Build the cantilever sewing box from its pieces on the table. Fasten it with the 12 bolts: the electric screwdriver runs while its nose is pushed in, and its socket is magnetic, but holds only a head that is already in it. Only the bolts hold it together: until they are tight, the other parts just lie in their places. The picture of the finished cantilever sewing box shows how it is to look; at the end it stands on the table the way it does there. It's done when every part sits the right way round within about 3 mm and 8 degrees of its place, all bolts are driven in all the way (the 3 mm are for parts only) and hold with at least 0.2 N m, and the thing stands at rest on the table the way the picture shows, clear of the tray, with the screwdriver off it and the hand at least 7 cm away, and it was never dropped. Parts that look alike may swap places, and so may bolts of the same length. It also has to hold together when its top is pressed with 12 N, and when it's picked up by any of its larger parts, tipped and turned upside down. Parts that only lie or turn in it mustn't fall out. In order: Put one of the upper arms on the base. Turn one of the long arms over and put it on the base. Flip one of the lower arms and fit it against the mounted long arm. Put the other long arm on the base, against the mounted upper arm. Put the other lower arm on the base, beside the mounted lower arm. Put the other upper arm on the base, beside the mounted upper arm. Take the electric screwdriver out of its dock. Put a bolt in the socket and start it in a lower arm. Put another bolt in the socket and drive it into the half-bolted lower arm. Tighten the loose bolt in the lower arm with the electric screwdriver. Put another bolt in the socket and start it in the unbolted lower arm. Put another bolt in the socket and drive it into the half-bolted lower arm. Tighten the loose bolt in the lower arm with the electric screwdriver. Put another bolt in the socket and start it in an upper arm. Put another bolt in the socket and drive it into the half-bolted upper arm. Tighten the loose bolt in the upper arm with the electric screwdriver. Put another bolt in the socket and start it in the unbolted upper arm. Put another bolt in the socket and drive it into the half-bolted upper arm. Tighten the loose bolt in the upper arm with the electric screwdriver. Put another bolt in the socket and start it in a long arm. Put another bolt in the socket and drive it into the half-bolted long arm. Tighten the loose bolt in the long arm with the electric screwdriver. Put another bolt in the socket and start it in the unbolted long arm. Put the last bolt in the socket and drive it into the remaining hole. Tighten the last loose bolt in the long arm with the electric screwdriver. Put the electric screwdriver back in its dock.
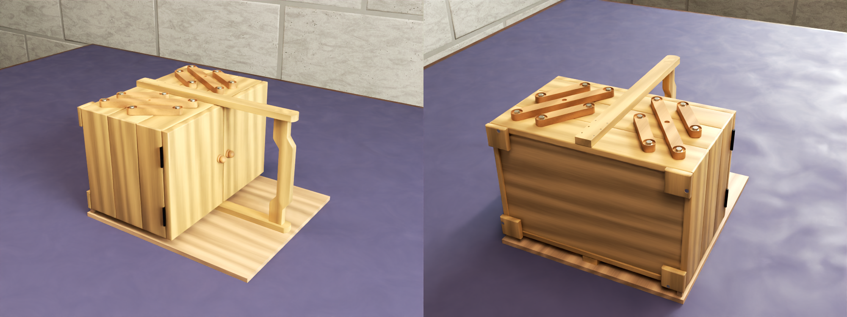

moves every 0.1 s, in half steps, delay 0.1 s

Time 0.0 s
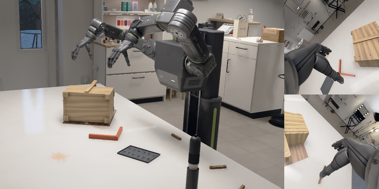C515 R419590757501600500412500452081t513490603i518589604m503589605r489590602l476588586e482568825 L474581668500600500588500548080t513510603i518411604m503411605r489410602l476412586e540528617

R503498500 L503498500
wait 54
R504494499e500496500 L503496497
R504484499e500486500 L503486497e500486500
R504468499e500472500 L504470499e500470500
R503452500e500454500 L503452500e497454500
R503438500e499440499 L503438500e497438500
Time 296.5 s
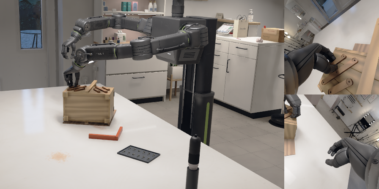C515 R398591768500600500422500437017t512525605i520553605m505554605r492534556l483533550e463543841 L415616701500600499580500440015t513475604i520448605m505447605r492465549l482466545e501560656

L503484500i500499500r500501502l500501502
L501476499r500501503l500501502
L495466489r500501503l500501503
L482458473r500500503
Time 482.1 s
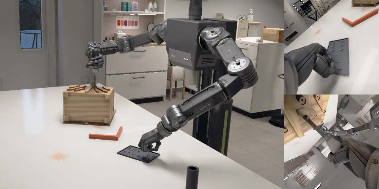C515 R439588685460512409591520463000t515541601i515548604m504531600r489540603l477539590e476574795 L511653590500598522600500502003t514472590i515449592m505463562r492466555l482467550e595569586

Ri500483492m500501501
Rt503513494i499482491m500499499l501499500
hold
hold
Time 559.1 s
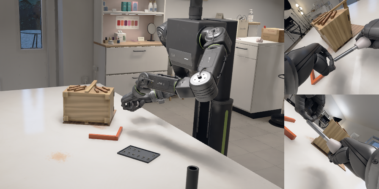C515 R491644694450587498413450500000t513541601i518546604m504531600r489540603l477539590e563618765 L488635665506598521597500475000t513464590i516455592m506462552r491463547l481465543e562585597

Ri498484492
R500496494
hold
hold
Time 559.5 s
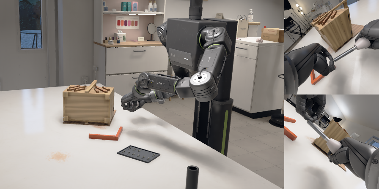C515 R491644694450587498413450501000t513540601i518546604m504531600r489540603l477539590e563618765 L488635665506598521597500475000t514464590i516455592m506462552r491463547l481465543e562585596

R501498499
R503496503
R503496506
R503496506l501499500
R503498506
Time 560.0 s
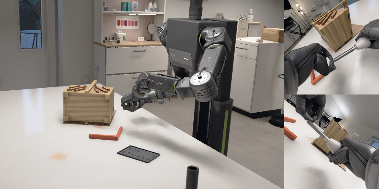C515 R491644694450587498413450501000t513540601i518546604m504531600r489540603l477539590e564618765 L488635665506598521597500475000t514464590i516455592m506462552r491463547l481465543e562585596

hold
hold
Ri499485493
Rl502498499
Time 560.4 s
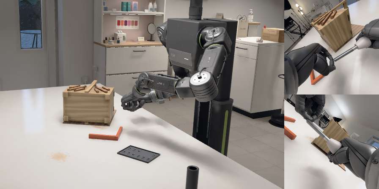C515 R491644695450587498413450500000t513540601i517546604m504531600r489540603l476539591e564617766 L488635665506598521597500475000t514464590i516455592m506462552r491463547l481465543e562585597

hold
Ri501486493
hold
Ri500484492
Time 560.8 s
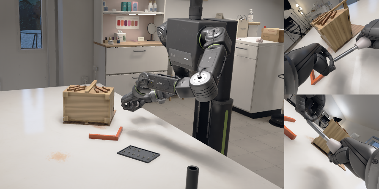C515 R491644695450587499413450501000t514541601i520545603m504531600r489540603l477539590e564617766 L488636665506598521597500475000t514464590i516455592m506462552r491463547l481465543e562585597

R503496503i496483491
R503496506i497484492
R504496513t505516492i500486493
R505496517
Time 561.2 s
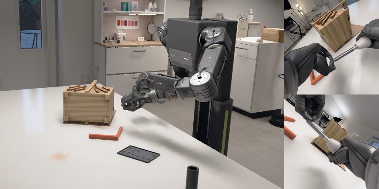C515 R492644695450587499413450500000t514540601i519545604m504531600r489540603l477539590e564617766 L488636665506598521597500475000t514464590i516455592m506462552r491463547l481465543e562586597

R505496520t504515493i498484492
R505496517t503514494i495483491l502498499
R504496513i496483491l501498499 Lt506483487
Rt504515493i499485493l501499500
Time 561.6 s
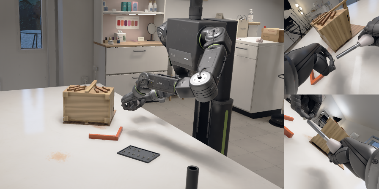C515 R492643698450587499413450501000t513540601i518545604m504531600r489540603l478538590e565616769 L488636665506598521597500475000t514464590i516455592m506462552r491463547l481465543e562586597

Rt505516492
Ri498485492
Rt503514494i496483491
Rt503514494i496483491
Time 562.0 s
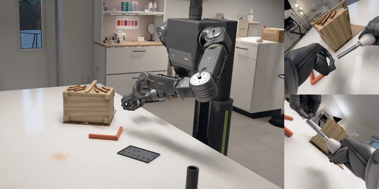C515 R492643698450587499413450501000t513541601i518545604m504531600r489540603l477539591e565616769 L488636665506598521597500475000t514464590i516455592m506462552r491463547l481465543e562586597

Rt505515493i499485493
Rt505516492i499486493m500501500
hold
hold
Rt504514493i498484491
